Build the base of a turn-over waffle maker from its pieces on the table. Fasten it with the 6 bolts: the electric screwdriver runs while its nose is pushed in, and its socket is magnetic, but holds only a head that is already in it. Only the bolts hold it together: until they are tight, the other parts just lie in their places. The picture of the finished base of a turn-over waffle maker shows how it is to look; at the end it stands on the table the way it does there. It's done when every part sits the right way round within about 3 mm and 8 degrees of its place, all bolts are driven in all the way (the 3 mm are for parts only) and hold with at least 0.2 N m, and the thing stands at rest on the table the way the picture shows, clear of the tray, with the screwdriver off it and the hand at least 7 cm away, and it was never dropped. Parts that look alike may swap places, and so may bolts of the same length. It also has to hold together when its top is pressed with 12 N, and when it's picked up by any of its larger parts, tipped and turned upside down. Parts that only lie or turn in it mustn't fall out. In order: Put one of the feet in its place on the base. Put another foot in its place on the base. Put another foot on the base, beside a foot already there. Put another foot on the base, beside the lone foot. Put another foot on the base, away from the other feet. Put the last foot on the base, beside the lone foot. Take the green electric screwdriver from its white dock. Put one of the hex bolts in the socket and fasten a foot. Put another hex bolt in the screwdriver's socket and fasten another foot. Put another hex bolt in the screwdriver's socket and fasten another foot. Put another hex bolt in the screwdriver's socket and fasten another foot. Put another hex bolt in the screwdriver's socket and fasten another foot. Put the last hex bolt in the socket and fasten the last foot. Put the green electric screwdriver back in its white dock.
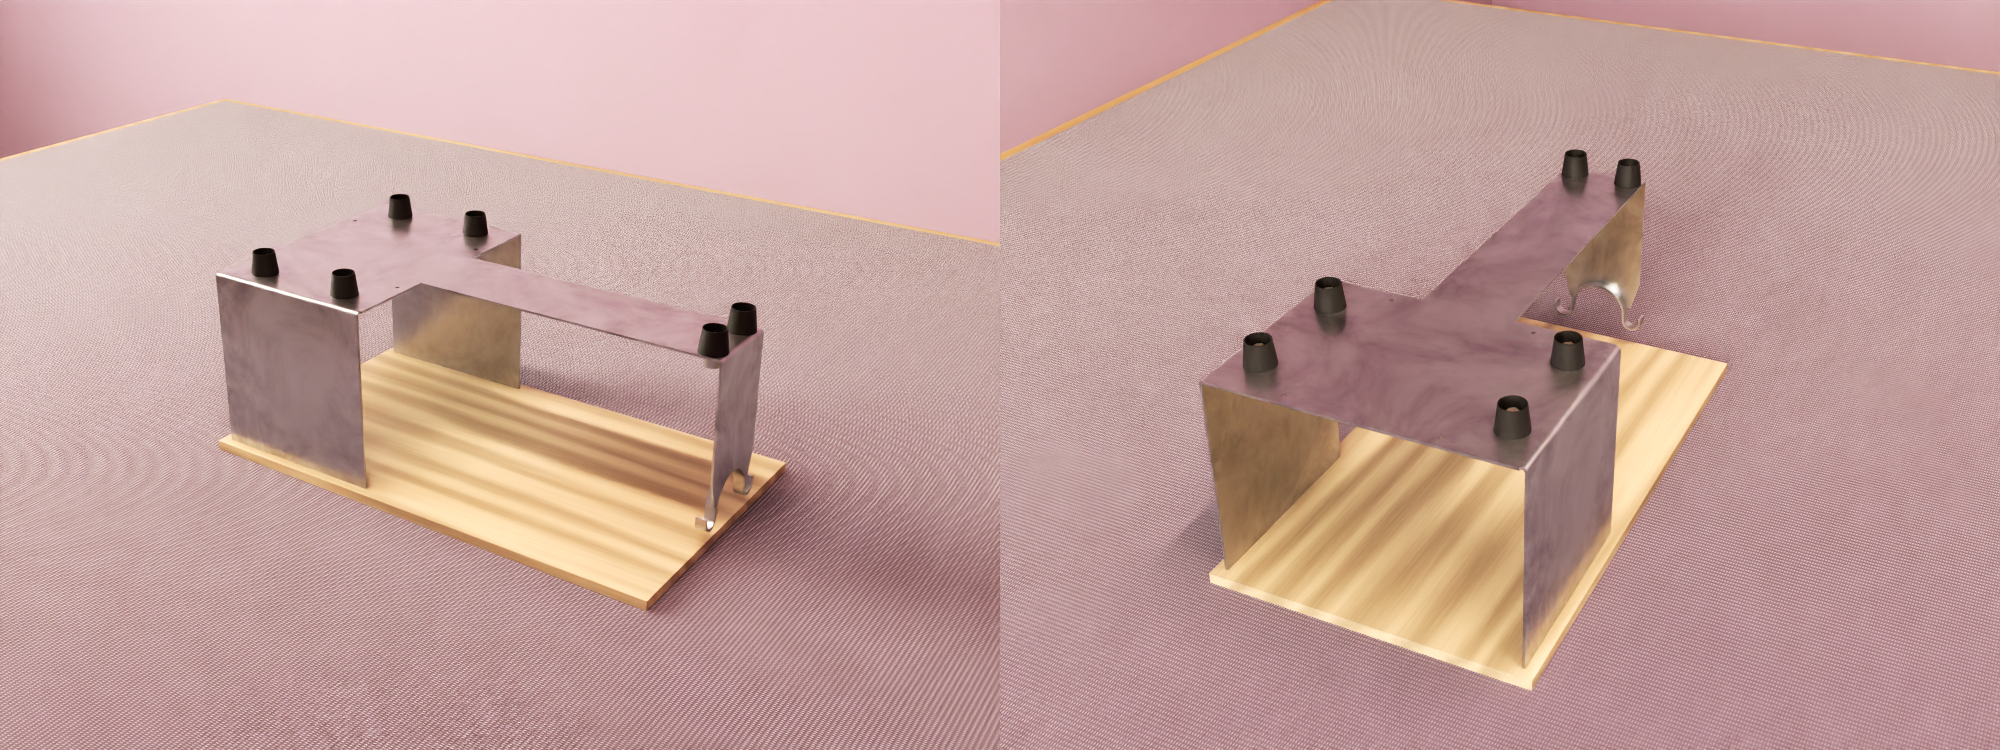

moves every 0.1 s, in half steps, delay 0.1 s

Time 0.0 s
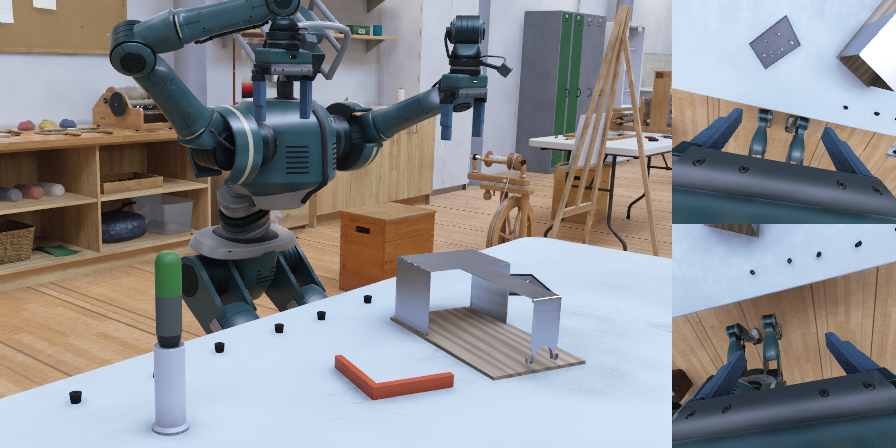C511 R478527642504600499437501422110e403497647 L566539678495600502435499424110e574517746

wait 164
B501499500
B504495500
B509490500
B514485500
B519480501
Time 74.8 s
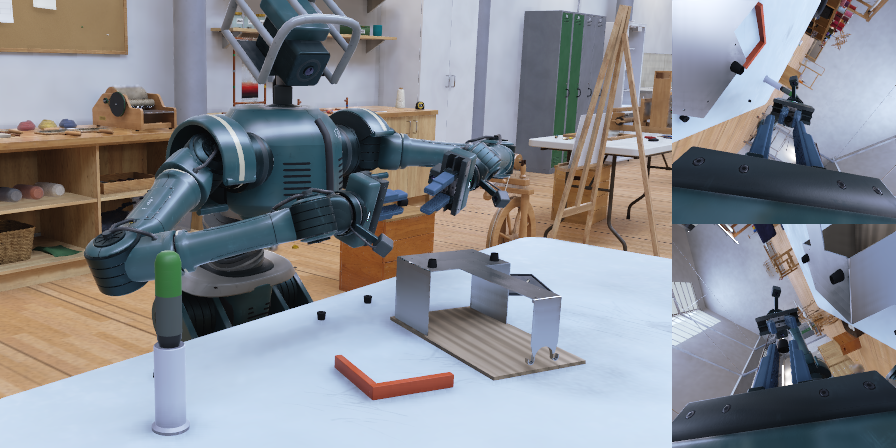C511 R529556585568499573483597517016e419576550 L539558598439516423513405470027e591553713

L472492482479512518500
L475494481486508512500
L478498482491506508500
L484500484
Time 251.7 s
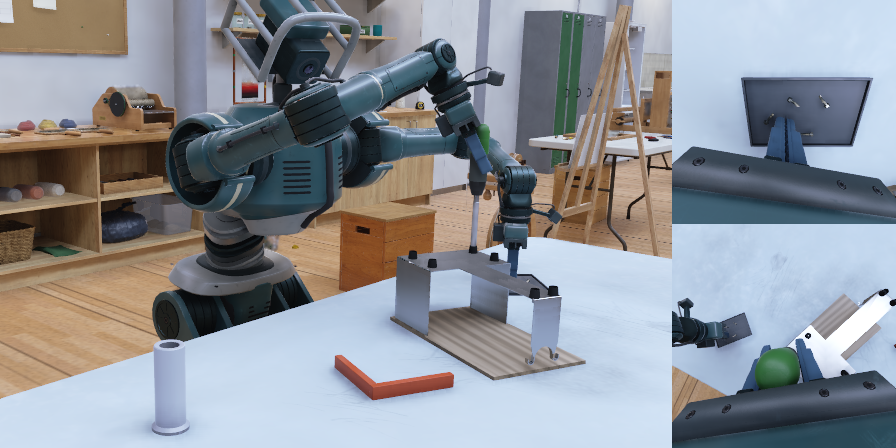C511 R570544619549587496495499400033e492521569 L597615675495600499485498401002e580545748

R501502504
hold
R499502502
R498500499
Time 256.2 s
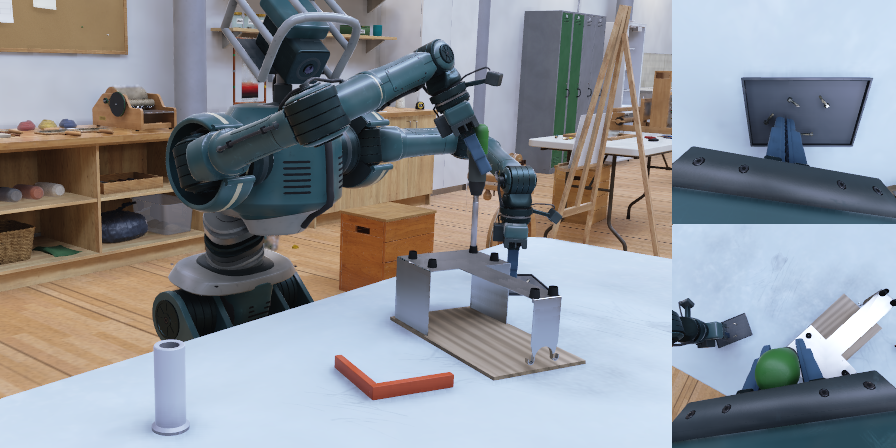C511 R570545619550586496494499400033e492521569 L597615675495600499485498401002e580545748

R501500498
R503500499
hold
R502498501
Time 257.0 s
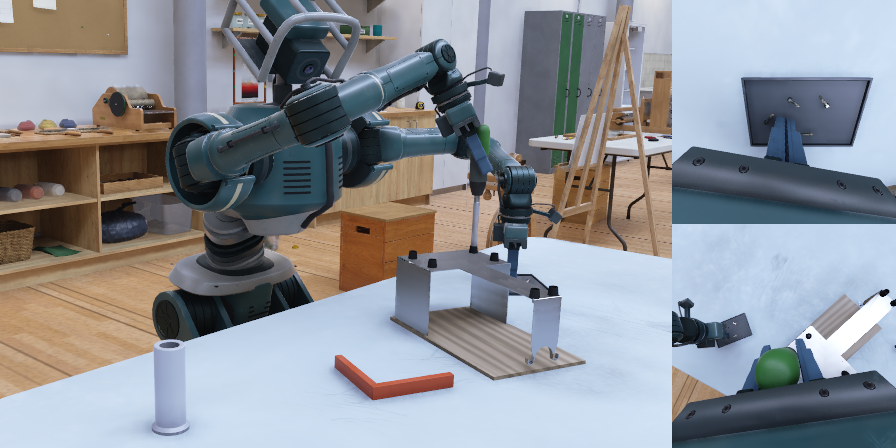C511 R571545619550587496495499400033e492521569 L597615675495600499485498401002e580545748

R497498501
R498498499
R499498497
R499500497
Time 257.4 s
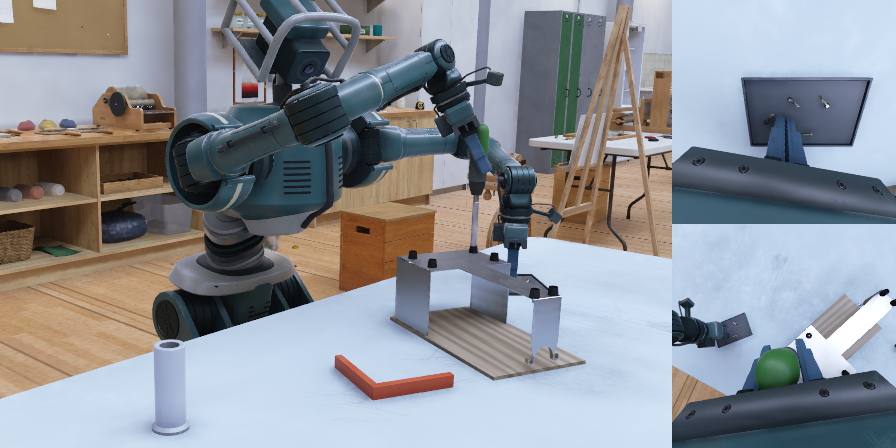C511 R570545619550587496495499400033e492521569 L597615675495600499485498401002e580545748

hold
R500500500
R502500501
hold
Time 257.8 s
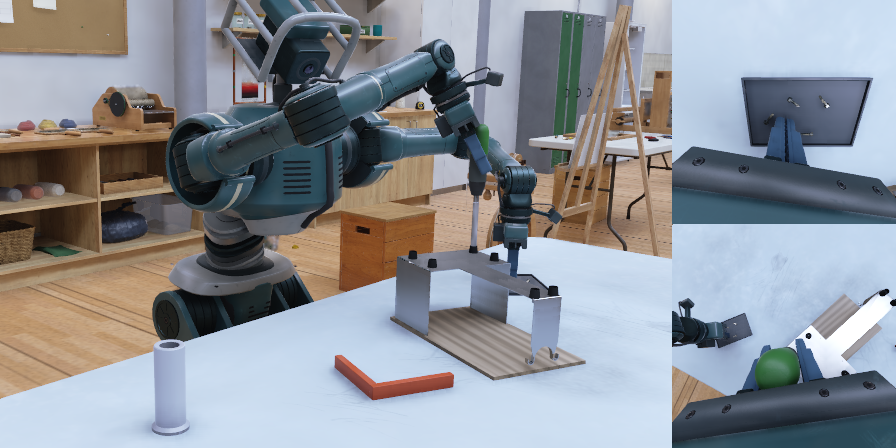C511 R570545619550587496495499400033e492521569 L597615675495600499485498401002e580545748

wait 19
L500500500
R500502500 L500496500
R500506500 L500486500
R500508500 L499470496497498503500
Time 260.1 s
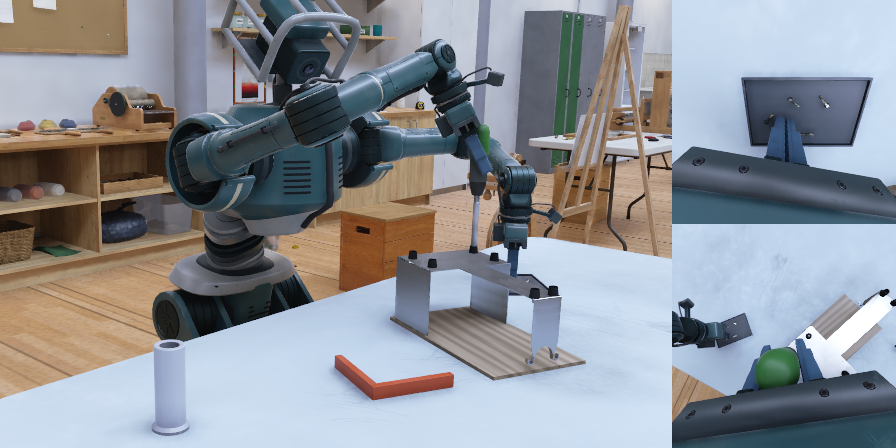C511 R570545619550587496495499400033e492521569 L597614675495600499485498401002e580545748

R500510500 L497454489493494508500
L492438479491490516500
L486424464485486520500e505480491
L483418444483484526500
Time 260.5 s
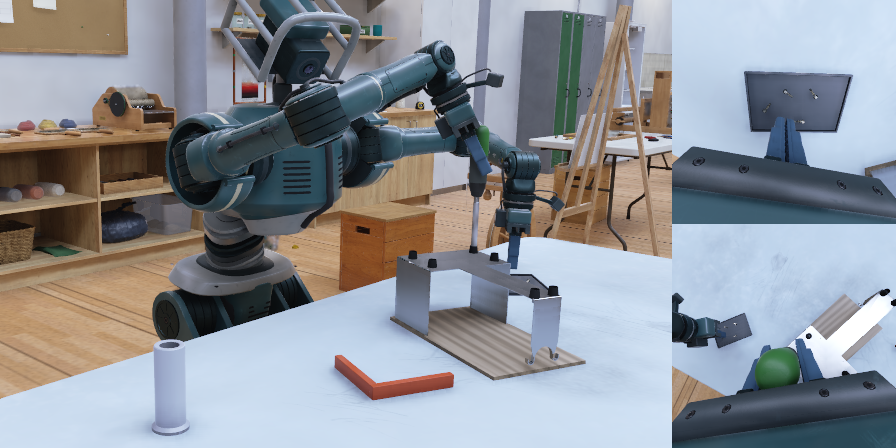C511 R570545619550586496495499400033e492521569 L596605673489599494489493401002e580544748

L481422429482482530500
R500510500 L482432414481480534500e521480454
L480440405481480534500
L477452402483480534500
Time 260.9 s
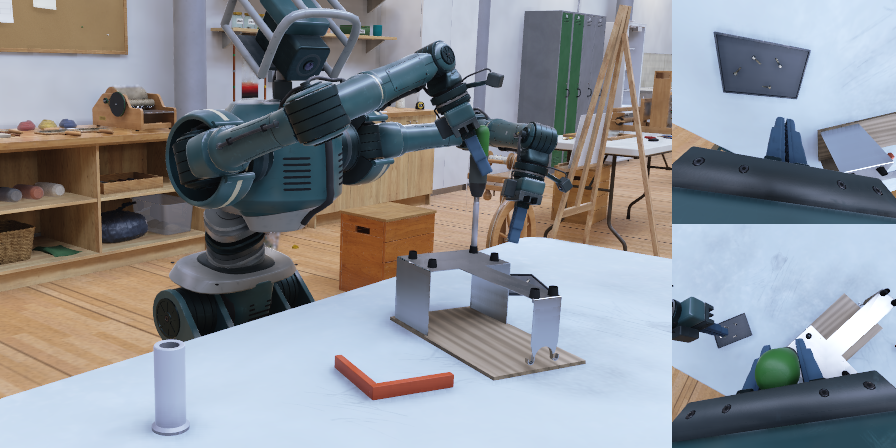C511 R570545619550587496494499400033e492521568 L592589658470593479506479402002e583539741

L472462398484480537500
L473472395484482537500
R499510502 L477476389484482537500e520502431
L479478390486482537500
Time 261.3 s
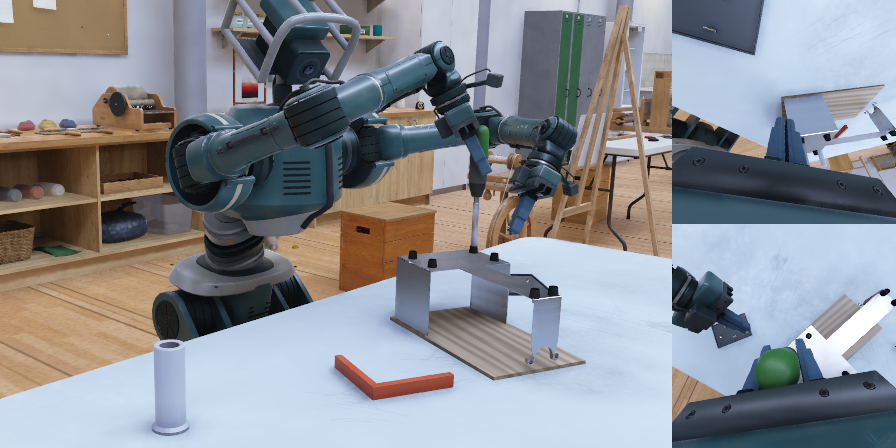C511 R570545619550586496494499400033e492521569 L587579637451579463526472407002e588538728

R500508500 L478478394486484537500
L477480398488486538500
L477480398490486539500
R500508500 L474486393489486541500e503528421
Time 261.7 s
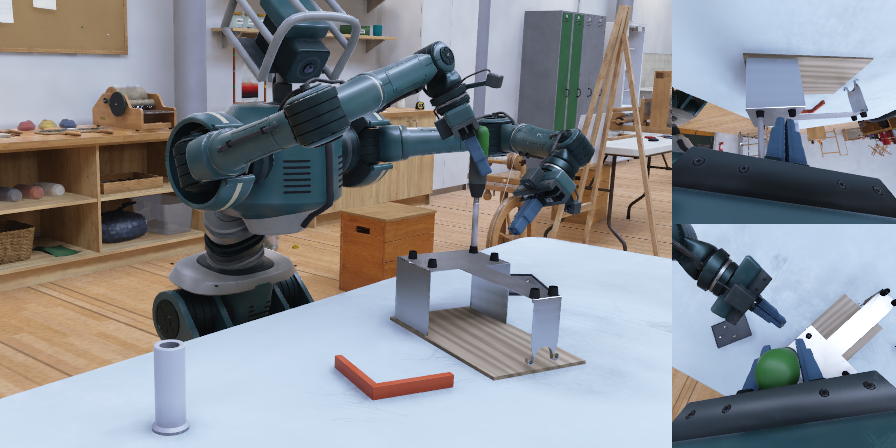C511 R570545619550586496494499400033e492521568 L582574614437559450544474414002e592541712

R500510500 L474494386489488541500
L476502385489490541500
L478508388491492541500
L477514396491492539500
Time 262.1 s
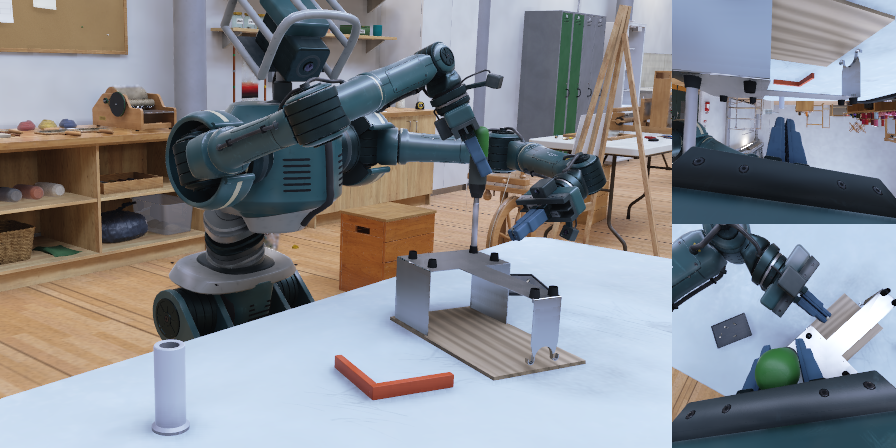C511 R570546619550586496494499400033e492521568 L577572590427534441558483420002e591548693

L476520406492494537500
L483528423493494534500
L490534440495496528500
R501510503 L495536463496498518500
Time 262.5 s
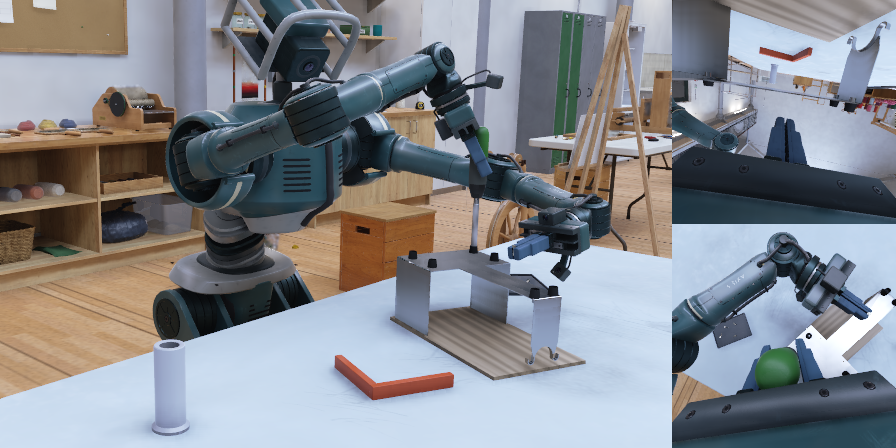C511 R570546619550586496494499400033e492521568 L572575571423512437563495423002e583560672

L497532482499500510500
L500520494
L501512496
R500508500
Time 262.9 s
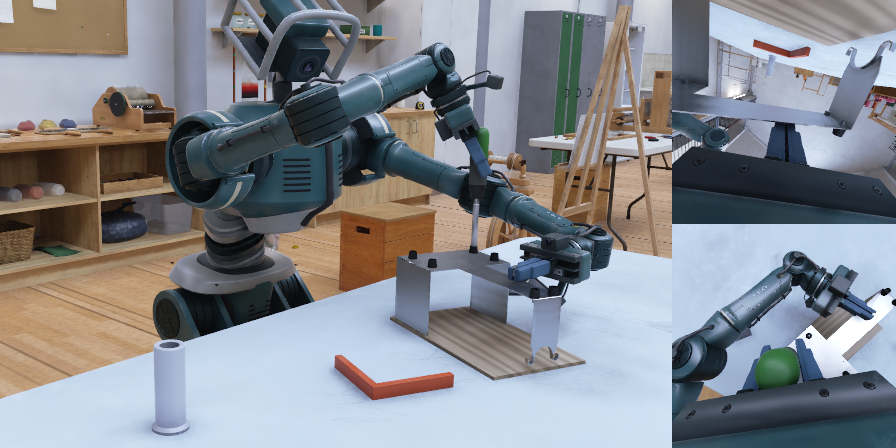C511 R570546619550587496494499400033e492521568 L571582564423501436564502424002e576565663

hold
L502502501
hold
hold
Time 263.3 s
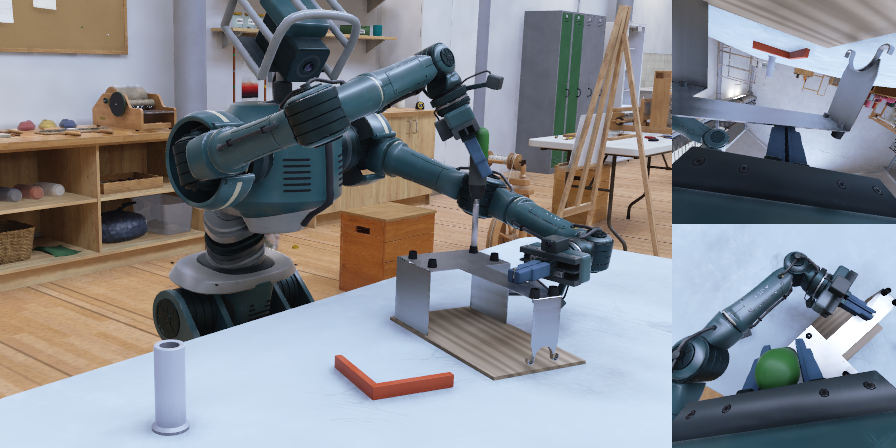C511 R570546619550586496494499400033e492521568 L571583564423501436564501423002e575566662

R500508500
hold
hold
hold
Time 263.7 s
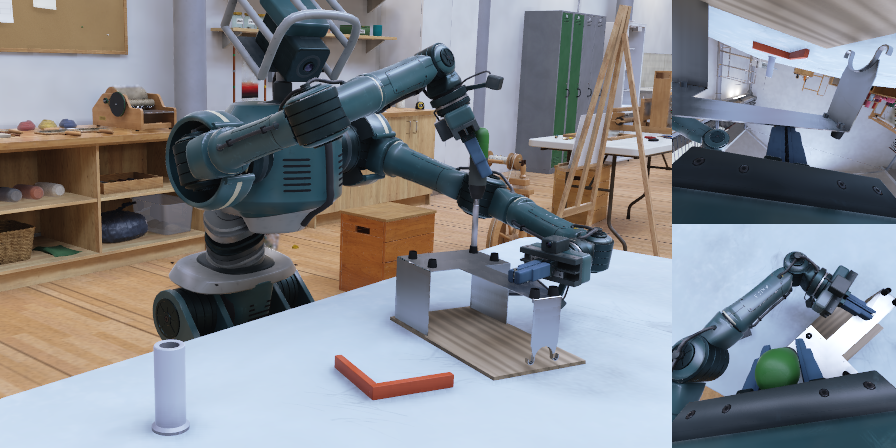C511 R570546619550586496494499400033e492521568 L571583564423501436564501423002e575566662

hold
hold
hold
hold
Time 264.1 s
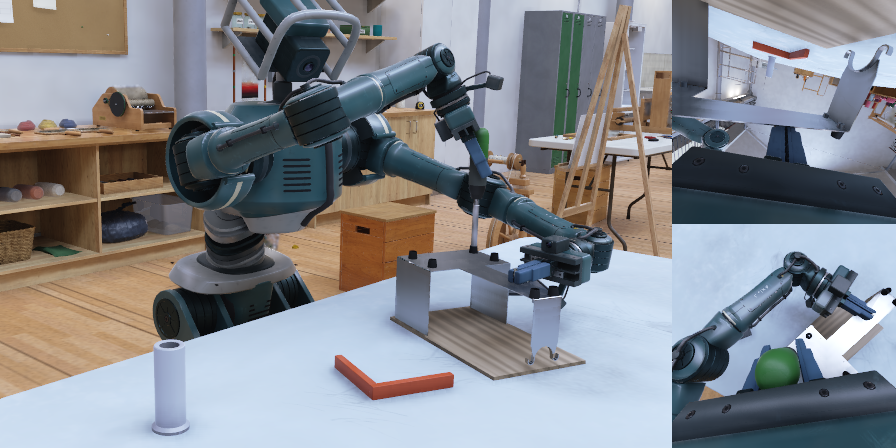C511 R570546619550586496494499400033e492521568 L571583564423501436564501423002e575566662

hold
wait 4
R500510500
R501512498
hold
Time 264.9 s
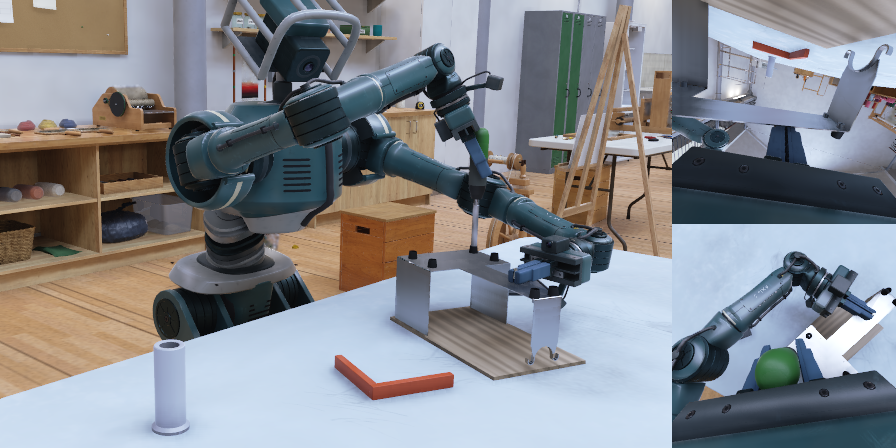C511 R570546619550586496494499400033e492521568 L571583564423501436564501423002e575566662

hold
hold
hold
hold
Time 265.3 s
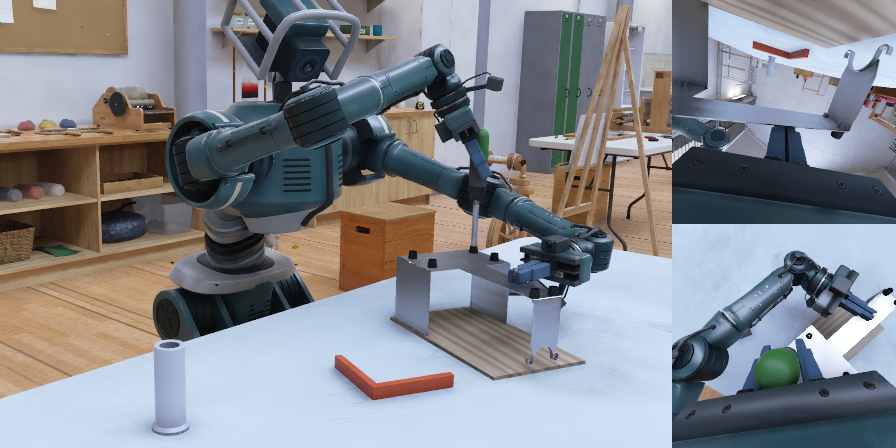C511 R570547619550586497495499400033e492522568 L571583564423501436564501423002e575566662

hold
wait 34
R500506500 L502504501
R500500500 L502508501
R500496500 L500508500
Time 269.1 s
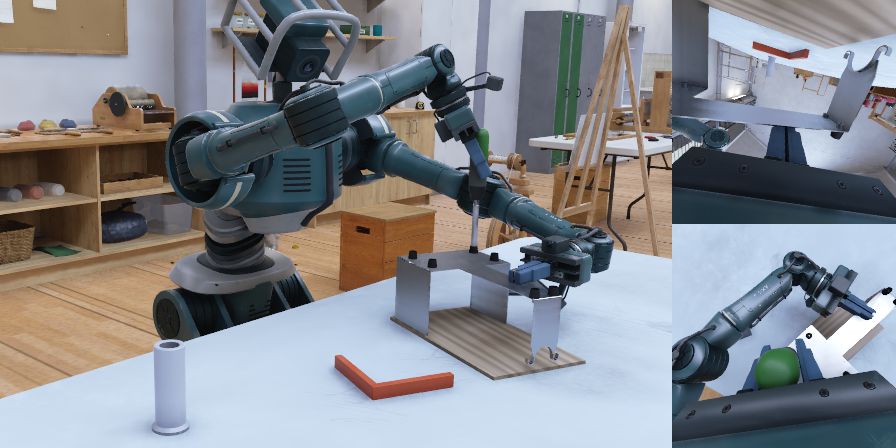C511 R570546619550586497494499400033e492521568 L572583564423501436564501423002e575566662

R499494502
R499486502
R499474502
R499468497
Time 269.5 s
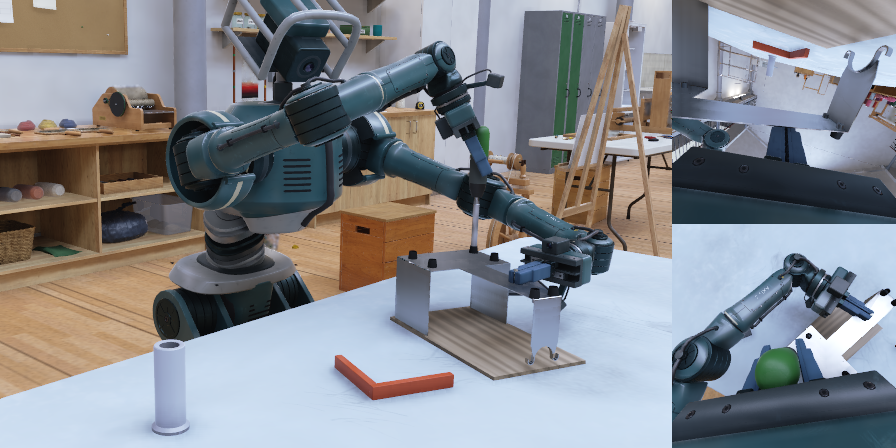C511 R570544619550587496495499400033e492521569 L572583564423500436564501423002e575566662

R501472492500502500500
R503468472500504500500
R504462449500508500500
R508464423501512498500
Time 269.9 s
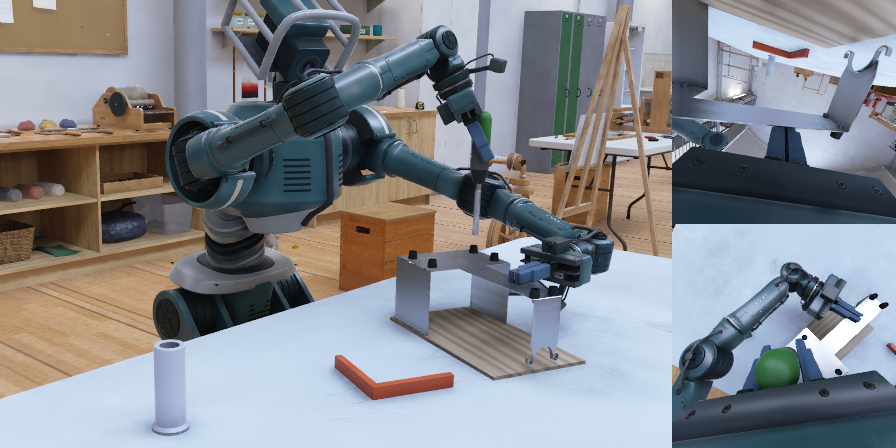C511 R571538615549587495492499400033e491518569 L572583564423500436564501423002e575566662

R513472408501512498500
R516484398500514500500
R517492396500514500500
R513498397500514500500
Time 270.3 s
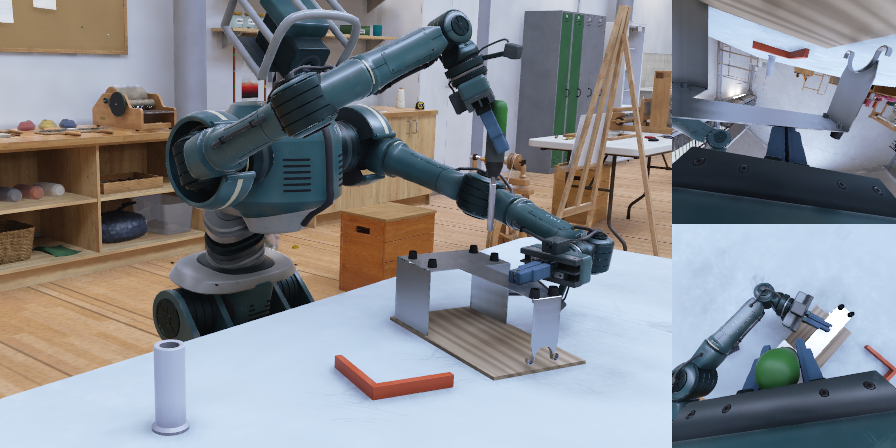C511 R574533595549587491483499401033e487517565 L572583564423500436564501423002e575566662

R511502396500514500500
R511508403500514500500
R511516409498514499500
R508524431498510499500
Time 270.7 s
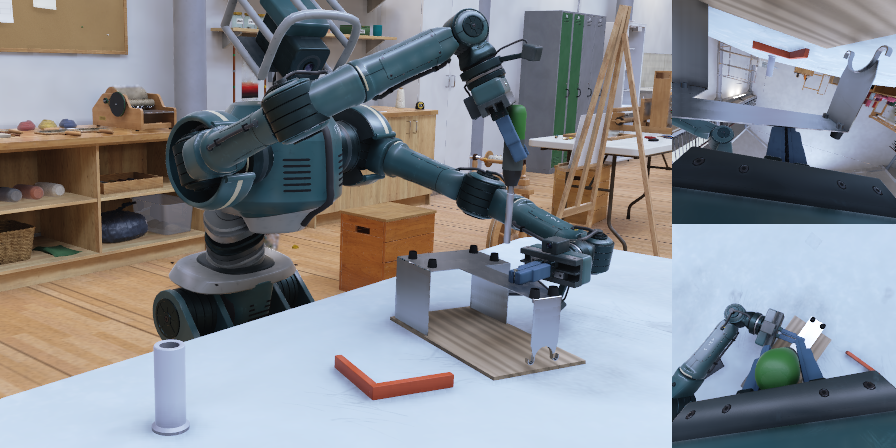C511 R576534573548587486473500404033e484519562 L572583564423500436564501423002e575566662

R506528456500506500500
R503520478
R500512494
R498504499
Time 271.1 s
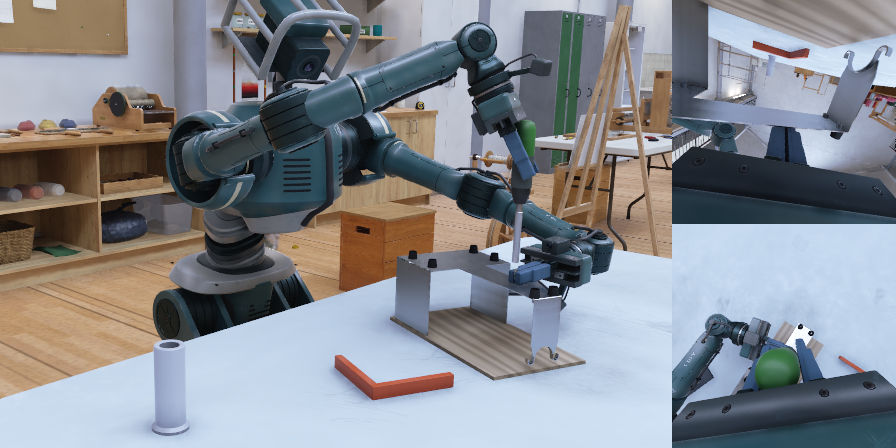C511 R578539565547587484469499405033e483522560 L572583564423500436564501423002e575566662

hold
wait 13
R500500500
R502504501
R502508501
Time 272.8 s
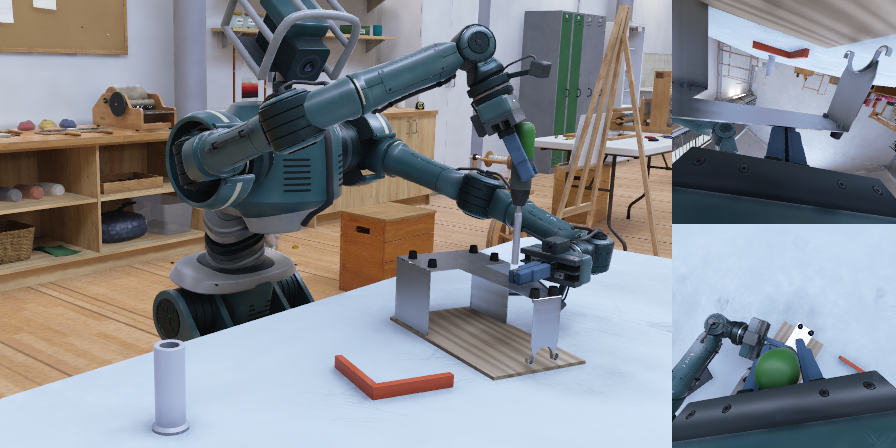C511 R577540565547587484469499405033e483523559 L572583564423500436564501423002e575566662

R502508501
R502506501
R502506501
R500506500
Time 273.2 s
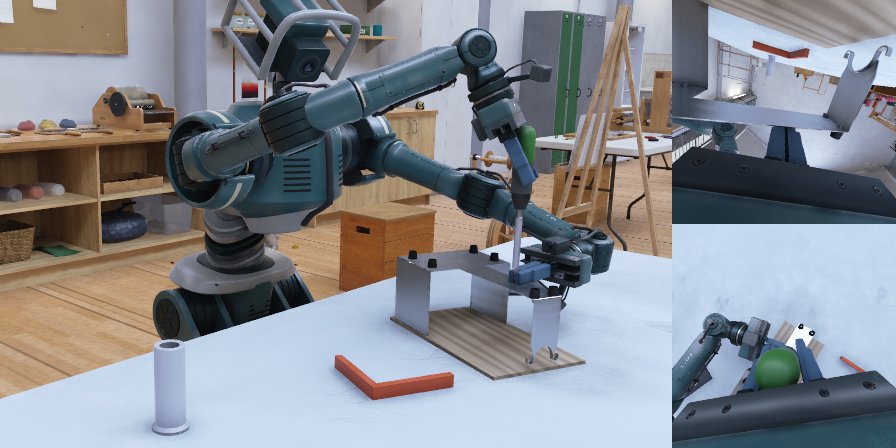C511 R578541565547587484469499405033e483524559 L572583564423500436564501423002e575566662

R501508498
R501510498
R503512499
hold
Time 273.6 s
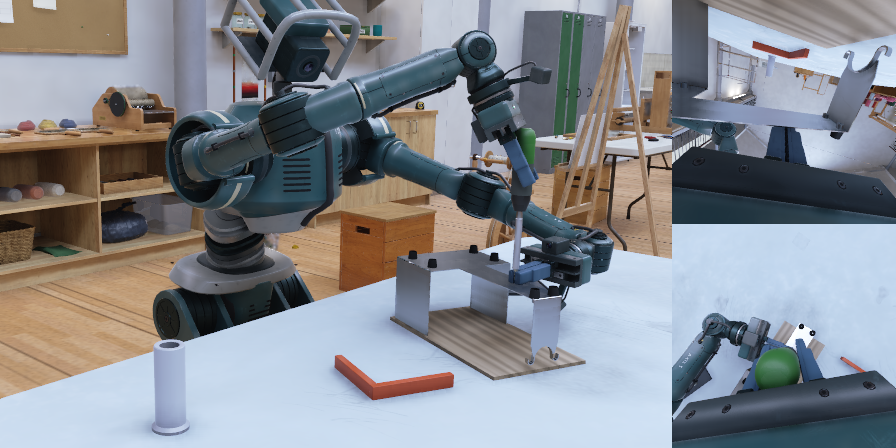C511 R578542565547587484469499405033e483524559 L572583564423500436564501423002e575566662

hold
hold
hold
hold
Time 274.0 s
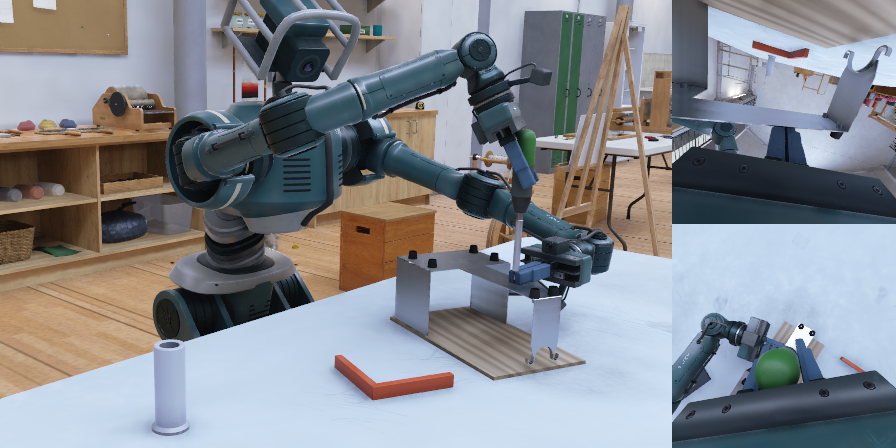C511 R578543565547587484469499405032e483524559 L572583564424500436564501424001e575566662

R501504498
hold
R501502498
hold
hold
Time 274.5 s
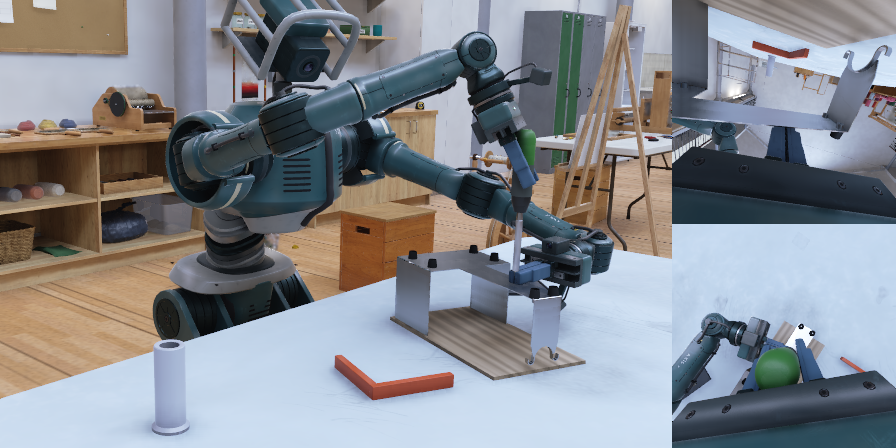C511 R578542565547587484469499405032e483524559 L572583564423500436564501423001e575566662

hold
hold
hold
hold
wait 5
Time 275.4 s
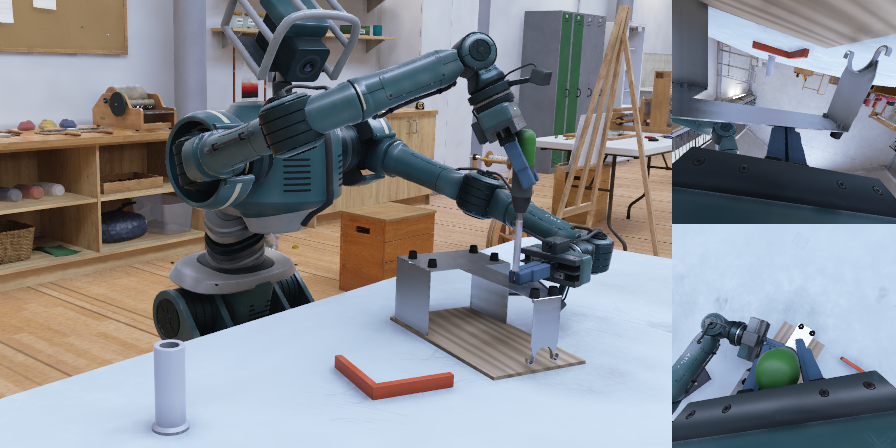C511 R578542565547587484469499405032e483524559 L572583564423500436564501423001e575566662

hold
hold
hold
hold
